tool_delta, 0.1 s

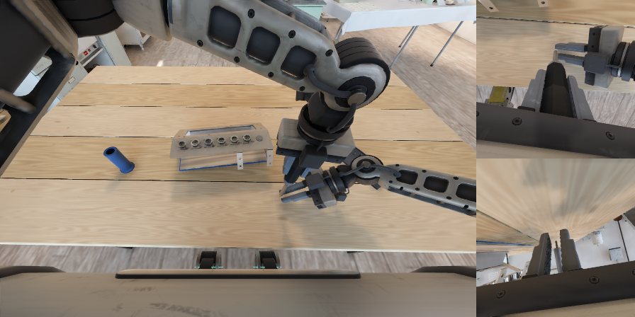R 140 457 184, -81 59 -7, 9 0 -100, 14. L 126 307 184, 0 100 0, 98 0 -19, 28. Base. Head 0 55. Camera 491, 0 82 57, 100 0 0

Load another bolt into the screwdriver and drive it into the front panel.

R513499481500501501495 L500501486500500499472 B500500500
